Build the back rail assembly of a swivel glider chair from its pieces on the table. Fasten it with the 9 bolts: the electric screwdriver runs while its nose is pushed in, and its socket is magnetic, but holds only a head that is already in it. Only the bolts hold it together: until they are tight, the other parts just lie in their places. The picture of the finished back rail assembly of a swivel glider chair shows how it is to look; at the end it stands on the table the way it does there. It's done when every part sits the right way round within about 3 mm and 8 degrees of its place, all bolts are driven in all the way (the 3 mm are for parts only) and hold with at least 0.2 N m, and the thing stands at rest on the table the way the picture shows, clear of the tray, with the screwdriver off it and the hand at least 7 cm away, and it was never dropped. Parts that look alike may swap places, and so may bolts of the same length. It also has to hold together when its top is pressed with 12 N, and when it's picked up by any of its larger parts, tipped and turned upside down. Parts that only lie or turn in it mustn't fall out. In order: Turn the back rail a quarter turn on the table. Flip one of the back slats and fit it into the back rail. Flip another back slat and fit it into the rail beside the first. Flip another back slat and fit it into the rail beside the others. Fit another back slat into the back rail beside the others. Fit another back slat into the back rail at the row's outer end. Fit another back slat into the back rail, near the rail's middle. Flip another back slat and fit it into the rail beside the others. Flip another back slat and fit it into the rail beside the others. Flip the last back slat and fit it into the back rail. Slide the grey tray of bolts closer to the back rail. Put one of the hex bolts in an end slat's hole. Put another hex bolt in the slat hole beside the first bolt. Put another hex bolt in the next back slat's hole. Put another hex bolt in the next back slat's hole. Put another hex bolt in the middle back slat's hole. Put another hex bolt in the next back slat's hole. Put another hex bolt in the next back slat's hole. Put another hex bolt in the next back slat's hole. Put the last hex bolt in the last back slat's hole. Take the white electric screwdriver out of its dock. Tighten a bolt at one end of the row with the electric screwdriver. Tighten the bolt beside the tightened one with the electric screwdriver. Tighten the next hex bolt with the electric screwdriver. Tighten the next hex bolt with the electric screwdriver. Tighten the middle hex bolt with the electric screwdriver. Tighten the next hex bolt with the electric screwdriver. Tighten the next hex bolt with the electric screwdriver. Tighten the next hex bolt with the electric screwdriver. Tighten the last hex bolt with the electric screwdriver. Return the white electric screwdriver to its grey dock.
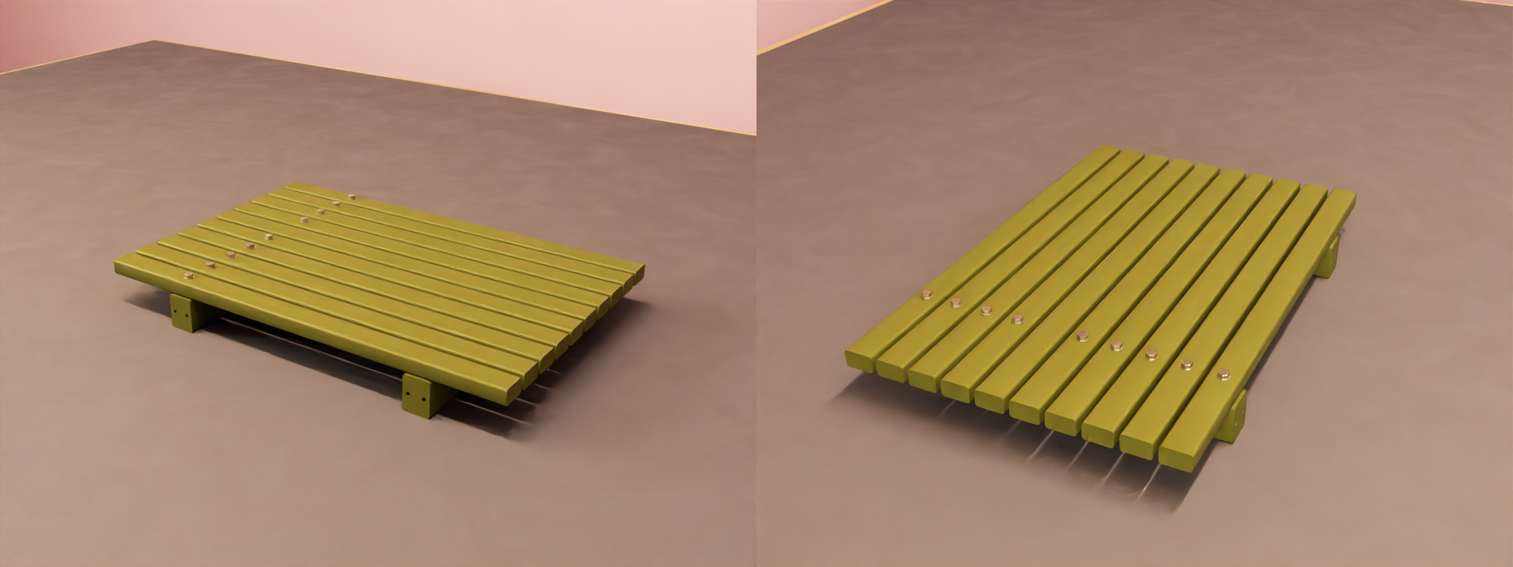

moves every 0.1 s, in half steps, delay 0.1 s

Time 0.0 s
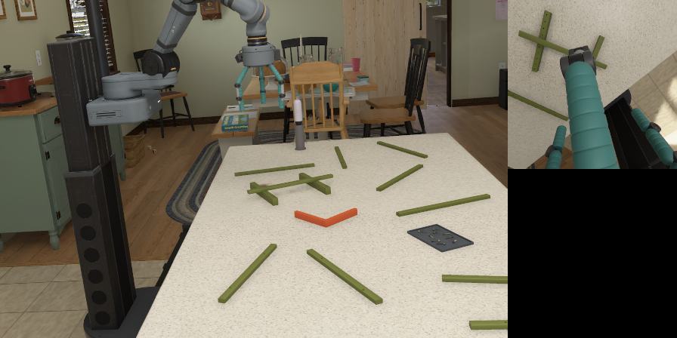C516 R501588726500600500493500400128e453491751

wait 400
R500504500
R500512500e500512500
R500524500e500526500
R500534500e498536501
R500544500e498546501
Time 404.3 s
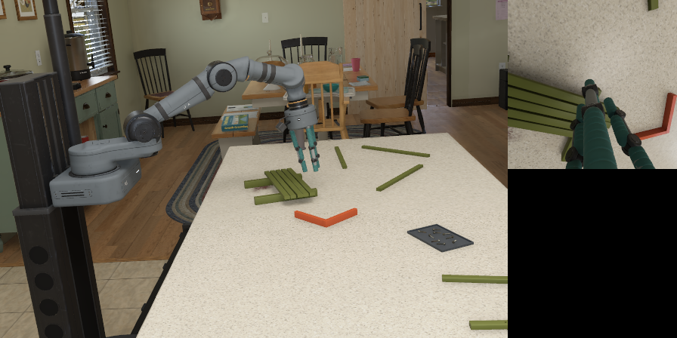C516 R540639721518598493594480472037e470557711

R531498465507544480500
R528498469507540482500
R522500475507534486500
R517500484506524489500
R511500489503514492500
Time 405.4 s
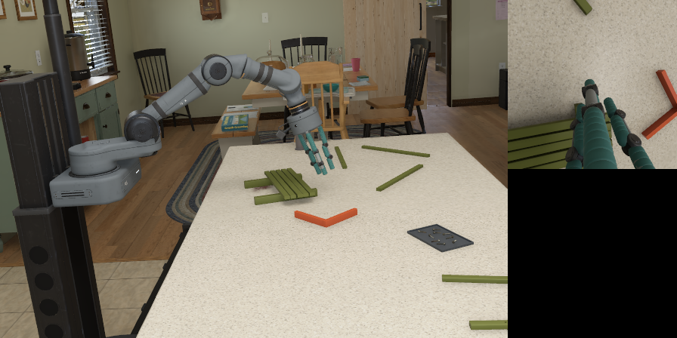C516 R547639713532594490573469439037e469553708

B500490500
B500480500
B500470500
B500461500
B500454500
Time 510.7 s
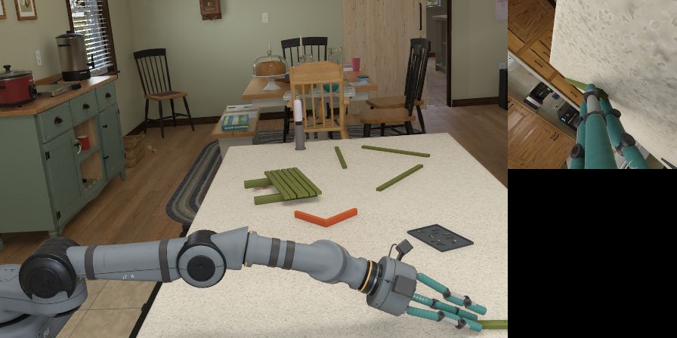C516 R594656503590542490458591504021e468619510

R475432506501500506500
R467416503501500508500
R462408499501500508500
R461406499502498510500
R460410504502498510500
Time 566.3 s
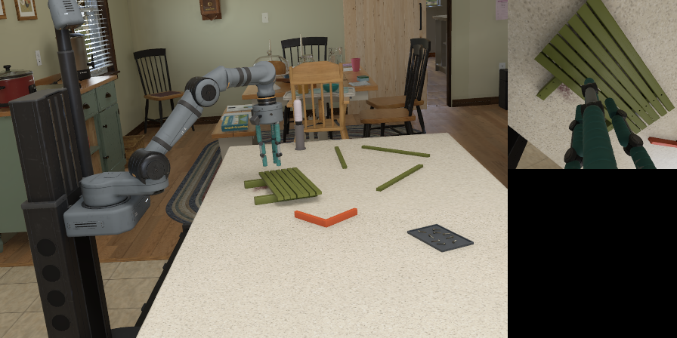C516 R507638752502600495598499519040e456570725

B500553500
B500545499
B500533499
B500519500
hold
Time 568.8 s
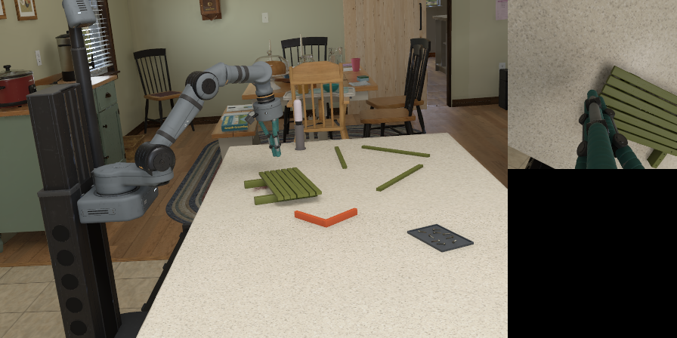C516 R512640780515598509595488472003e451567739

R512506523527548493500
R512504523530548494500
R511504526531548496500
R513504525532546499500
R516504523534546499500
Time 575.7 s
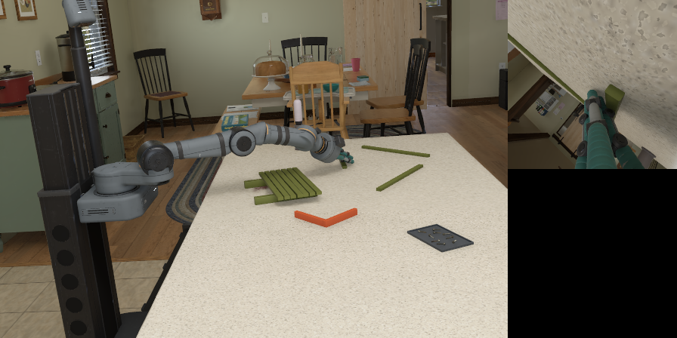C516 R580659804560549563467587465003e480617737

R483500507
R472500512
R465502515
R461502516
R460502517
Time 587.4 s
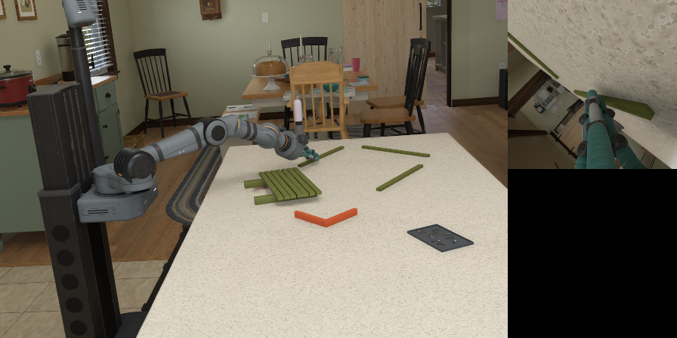C516 R548655816560549563467587464003e457601736

R464450481479496518500
R447458473473494524500
R438472468471494528500
R443486468471494528500
R458494477476496521500
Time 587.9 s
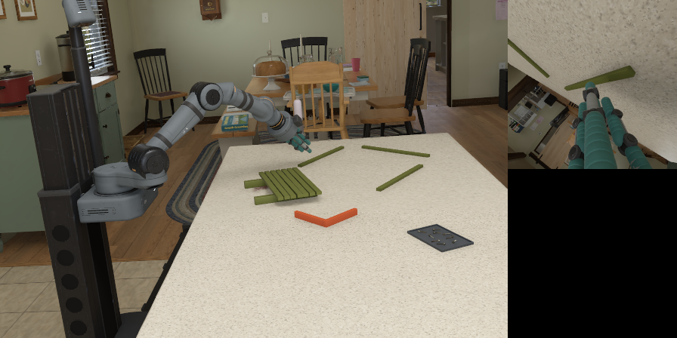C516 R536643809547570554455571446036e455570739

R476498484484498513500
R490500491
hold
hold
hold
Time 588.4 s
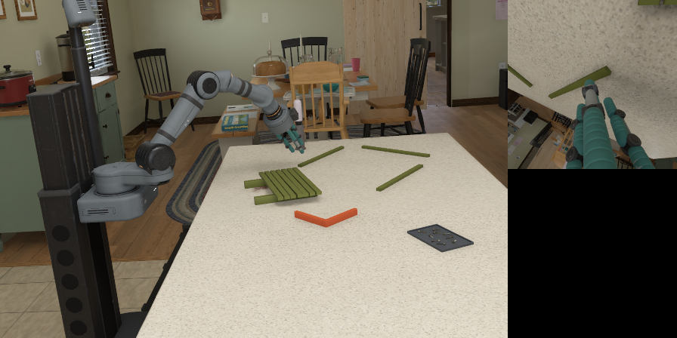C516 R532643806540578548450562440036e454567741

hold
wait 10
R500502500500500500493
R501506502
R502512504
R506522508
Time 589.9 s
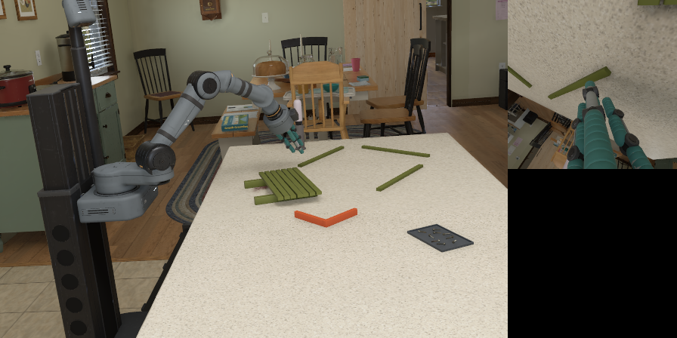C516 R532644806540578548450562439029e455568741

R510532509
R511538511
R511540511
R508536508
R504528505
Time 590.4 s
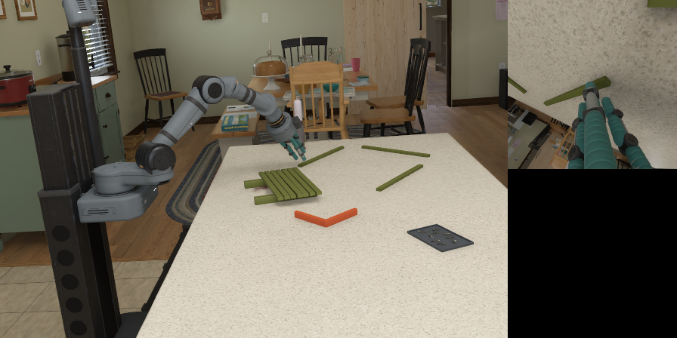C516 R534653809540579548450562439029e459574744

R503516501
R502508499
hold
hold
R498500501
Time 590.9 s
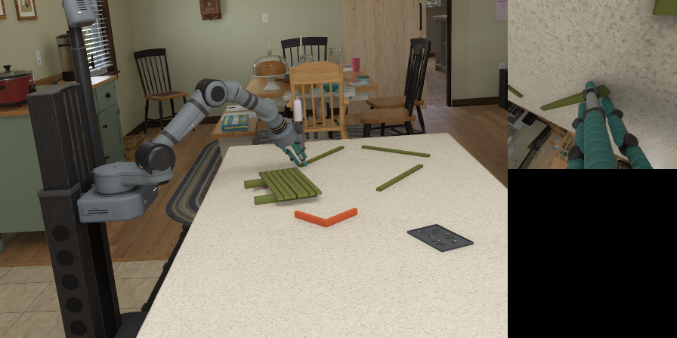C516 R535656809540578548450562439029e460575744

hold
hold
R500502500
R500506500
R500508500
R500510500
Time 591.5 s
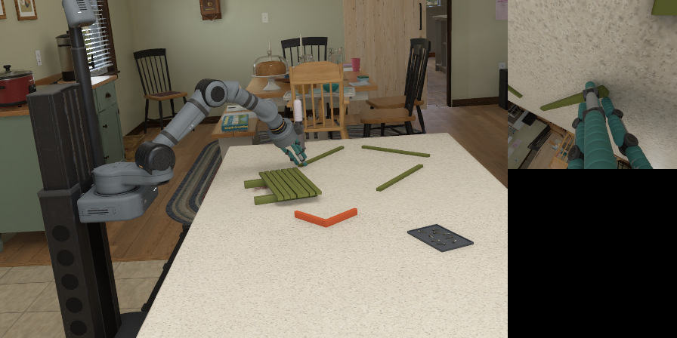C516 R535657809540578548450562439029e460575744

R500512500
R500500500
hold
hold
hold
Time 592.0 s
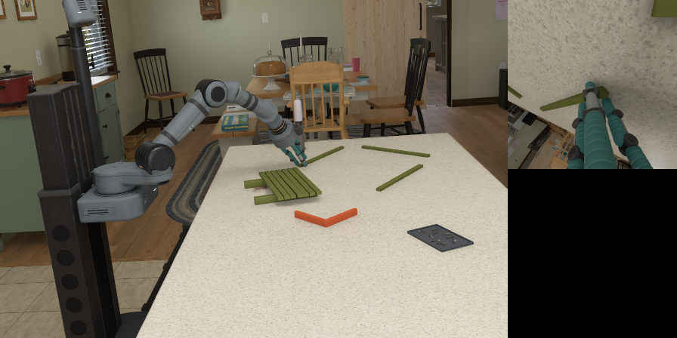C516 R534657809540578548450562439029e460575744

hold
hold
R500502500500500500496
R500504500
R502504499500500500473
R500504500
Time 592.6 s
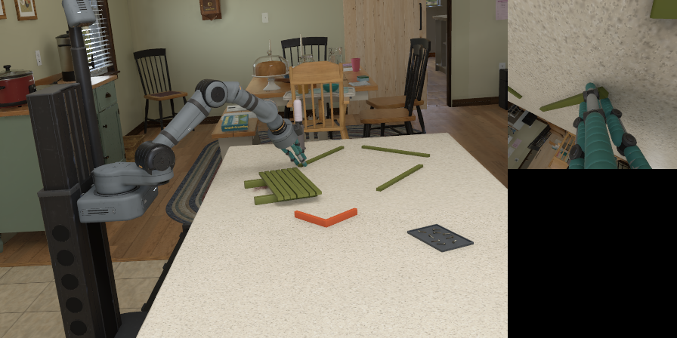C516 R534657809540578548450562440023e460576744

R501504497
hold
hold
hold
hold
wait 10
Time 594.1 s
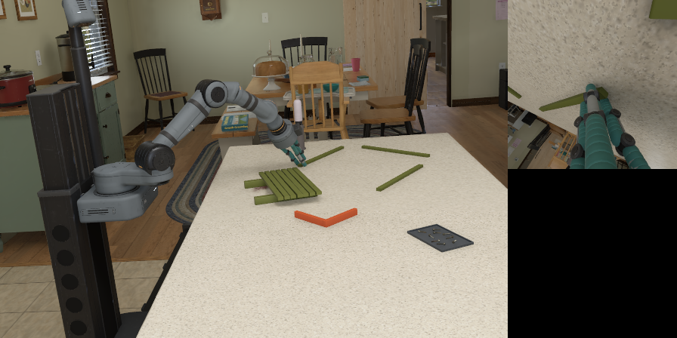C516 R534658809540578548450562440021e460576744

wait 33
R499496498
R498486494500500500500
R494462492502500499500
R489436489504500498500
R485420485504500498500
R482410479503500497500
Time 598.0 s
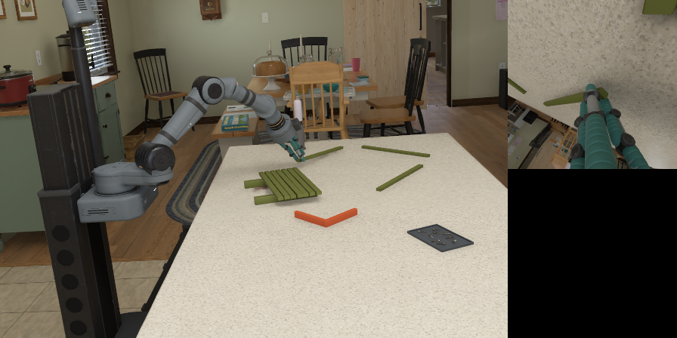C516 R533648807540577549451563441021e455569740

R482404477
R479402476504500498500
R476408475507504501500
R474418474513508505500
R471432473522512510500
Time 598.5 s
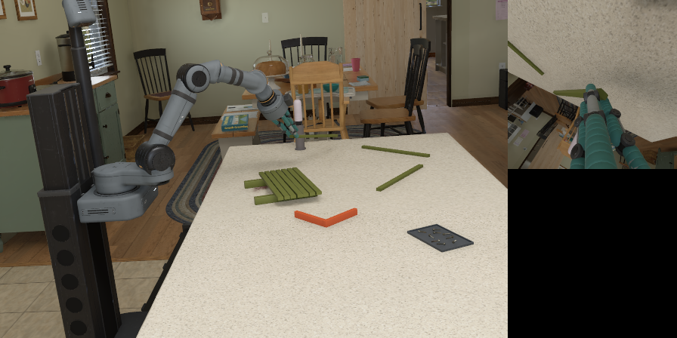C516 R527623801542575551450566445021e444558732

R466444471529518518500
R463456468534522525500
R460464467539524529500
R460468467539522531500
R460468467540522533500
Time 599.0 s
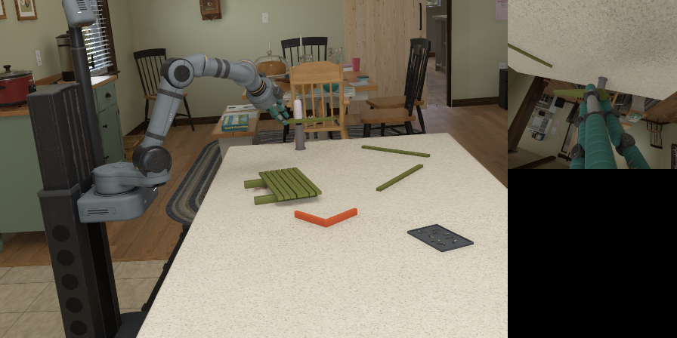C516 R517609792540565564428566477021e434553718

R460470467539520536500
R458472468538518538500
R457474470537516541500
R456474473535514542500
R458476472533512542500
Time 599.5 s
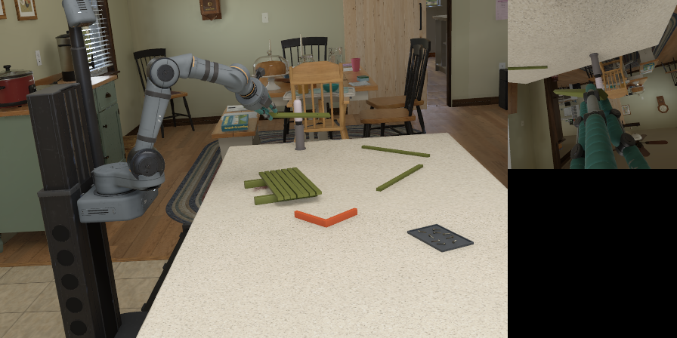C516 R505602784532552579408538512021e425551707

R458478472532512545500
R460482472530510546500
R460486472528508547500
R460494473527506549500
R459502474527504549500
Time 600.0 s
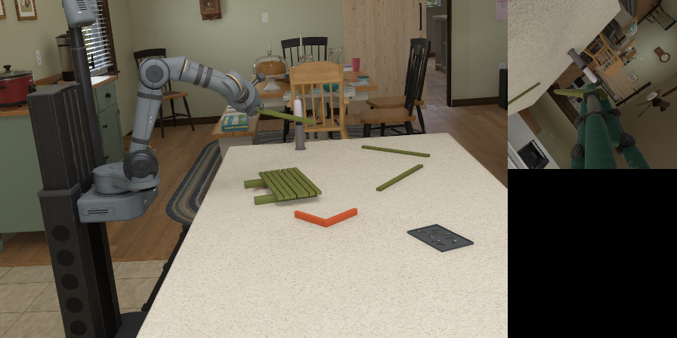C516 R494596776521539589404491527021e422550700

R459504474524504551500
R460504473519504550500
R459504476516502552500
R459506476510500554500
R457506475506498556500e503506481
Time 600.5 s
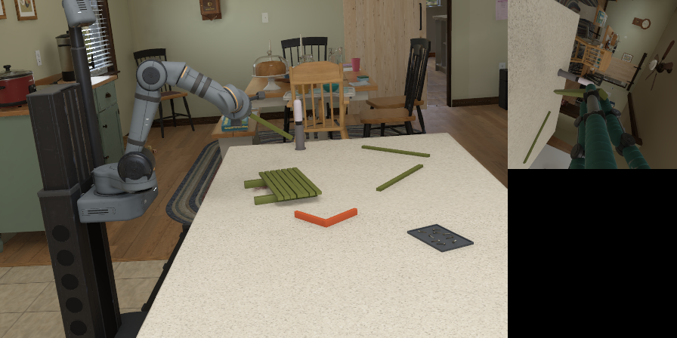C516 R483597769509529595422443525021e422551696

R456504473504498555500
R456504473502500556500
R457506475498500557500
R457506475497500555500
R457506470497498554500
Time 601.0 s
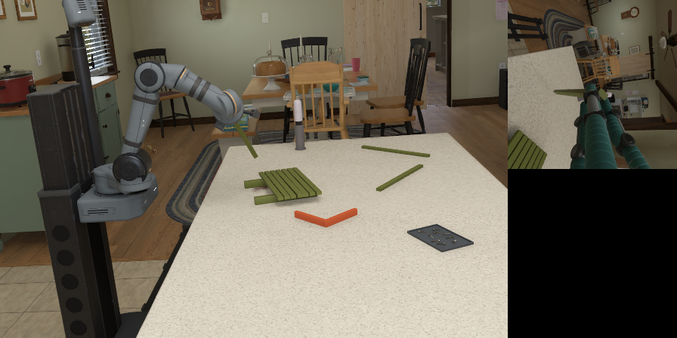C516 R471598762495528596462411524021e421551692

R465512463495498545500
R474522454494498537500
R488536442493500525500
R502548428492500512500
R509556418486498504500
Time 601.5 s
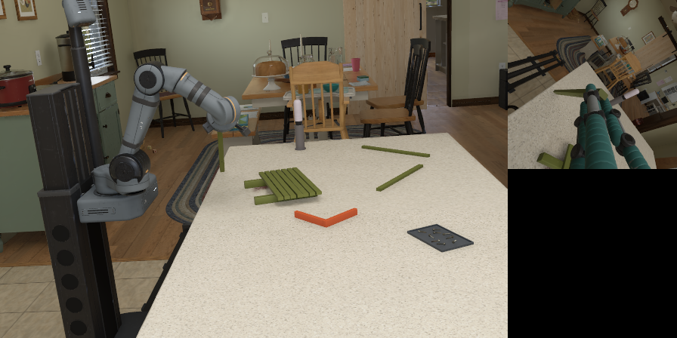C516 R464604749485530594494404529021e425554686

R510562415480498500500
R510564415472500497500
R513564412465500495500
R514564411460500493500
R514564411456500493500
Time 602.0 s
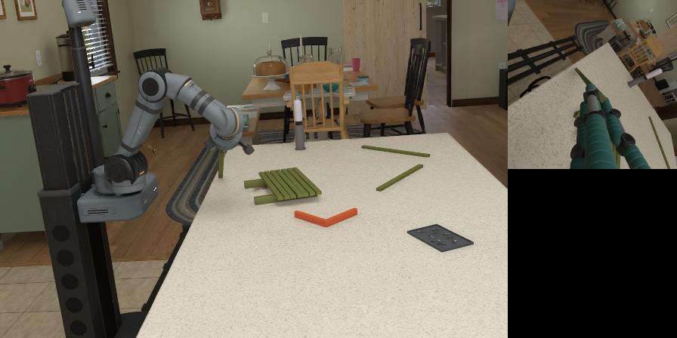C516 R467620726485549586493413548022e428557679

R513560414453500492500
R517558417450500491500e488496503
R516560426449498491500
R515562433447500492500
R512560443444500491500
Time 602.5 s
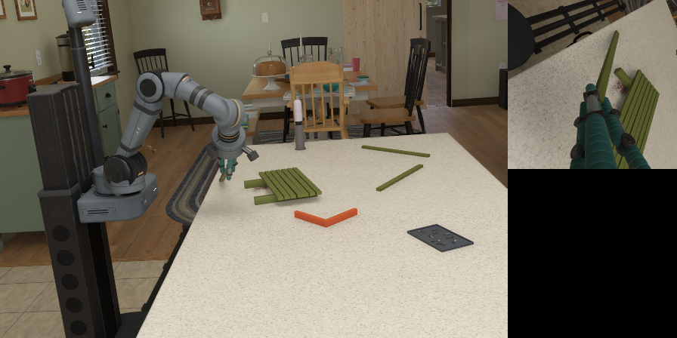C516 R471637703490581558487441580022e426556680

R509558450443500489500
R506556458443500489500
R505552465446500490500
R505546472456500493500
R504538479467498494500
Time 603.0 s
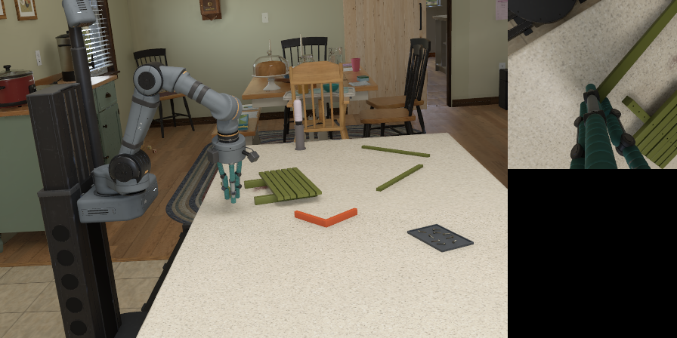C516 R473652691498599513485487598021e423552690

R501528487480498498500
R498520494490500498500
R499514498497500499500
R500508500
R502504499
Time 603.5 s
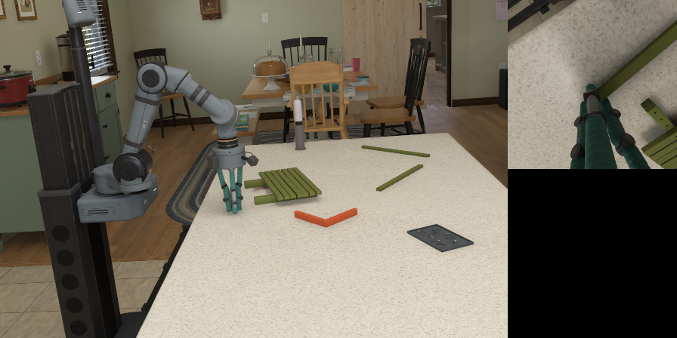C516 R474658689500600500484500599021e424552692

hold
hold
hold
hold
R500500500500500500515
R500500500500500500513
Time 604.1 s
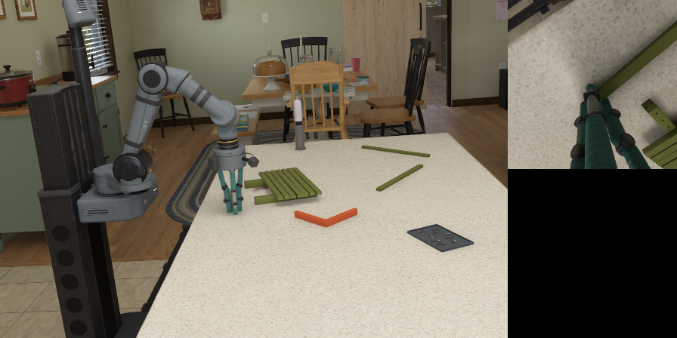C516 R474659689500600500484500599025e424553692

hold
hold
hold
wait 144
R500496500500500500512
R500488500
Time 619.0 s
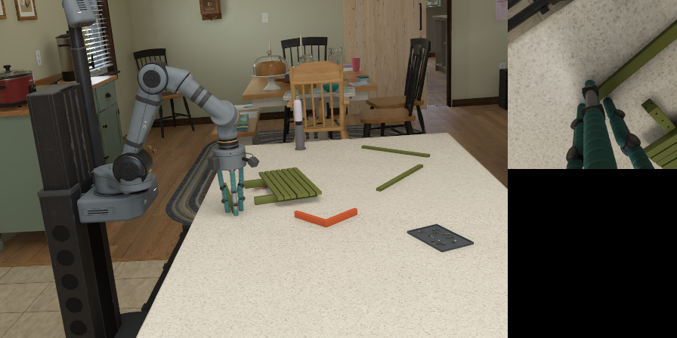C516 R474659689500600500484500599035e424552692

R502476504500496500500
R498466510500490500500
R495464519500480500500
R492468532500470500500
R492476543500460500500
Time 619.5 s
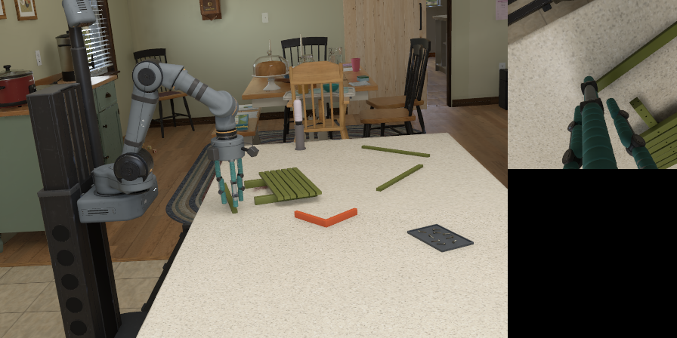C516 R473650693501600500470500595046e419551694

R491486550500454500500
R490494554499450503500
R490496554499448503500
R490496554500450500500
R486496554502450499500
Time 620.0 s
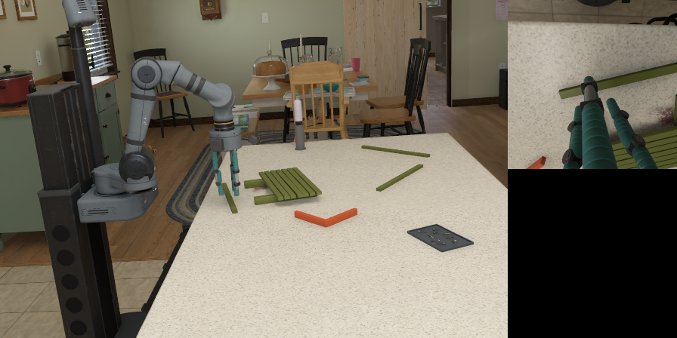C516 R470648707500600499430501571046e417549699

R486496554501450502500
R489494555501448502500
R490494554500448500500
R490494552502450499500
R490494552503450501500
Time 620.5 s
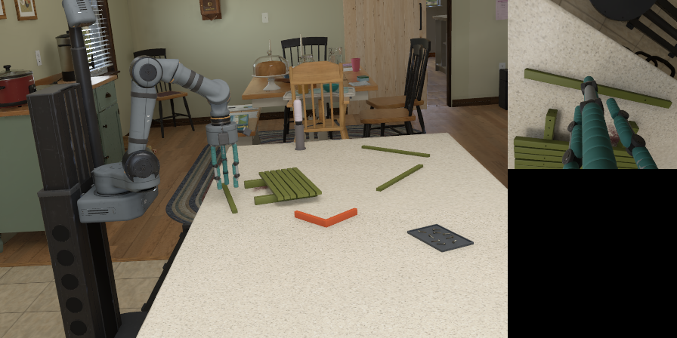C516 R467646722501600499404501529046e416549703

R489494555501450502500
R490494552500452500500
R491494545500458500500
R493496534501468502500
R494498522501478502500
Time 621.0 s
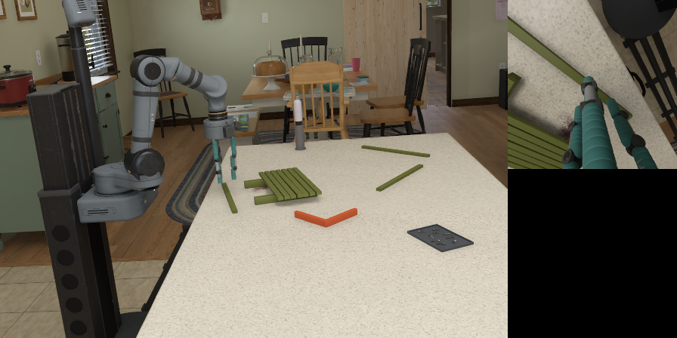C516 R464645735500600499401500488046e417549708

R497498512502488499500
R498500505502496499500
hold
R502500499
hold
